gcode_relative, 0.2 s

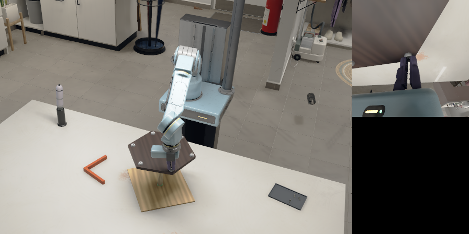R 696 166 219, -2 7 -100, -28 96 8, 6. Base. Camera 1850 564 1266, -79 -27 -56, -36 93 6

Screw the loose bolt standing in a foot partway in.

G91 G1 X0.1 Y-0.4 Z0.0 A0.0 B-0.2 C-23.5 S0.0
